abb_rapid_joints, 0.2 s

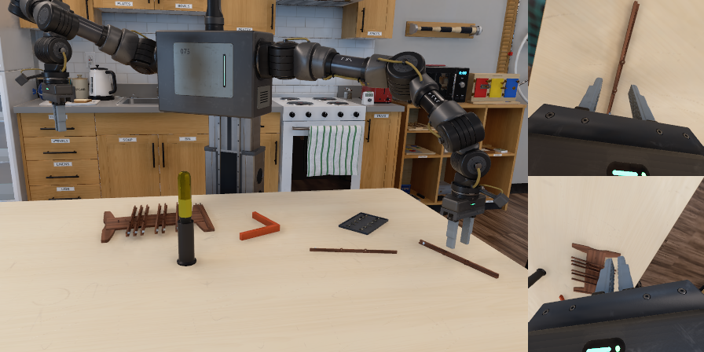R joints 121 38 -118 118 -72 17 13, 474 -271 287, 1 0 -100, -43 -90 0, 8. L joints 81 81 -126 52 -51 25 -58, 278 805 50, 0 0 -100, 79 -62 0, 46. Torso joints 755. Base. Camera 1432 709 503, -90 -34 -27, -36 93 2
T_ROB_R: MoveAbsJ [120.8,37.7,-117.8,117.5,-71.9,17.1,12.5], vmax, fine, tool0;
T_ROB_R: g_MoveTo 8.4;
T_ROB_L: MoveAbsJ [80.9,81.1,-126.2,52.0,-50.8,24.7,-57.9], vmax, fine, tool0;
T_ROB_L: g_MoveTo 45.9;
Set_torso [754.6];
Set_base [0.0,0.0,0.0];

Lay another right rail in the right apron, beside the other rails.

T_ROB_R: g_MoveTo 9.2;
T_ROB_L: MoveAbsJ [80.2,80.8,-126.1,51.7,-50.2,25.1,-57.2], vmax, fine, tool0;
T_ROB_L: g_MoveTo 10.8;
Set_base [-0.2,0.0,0.0];
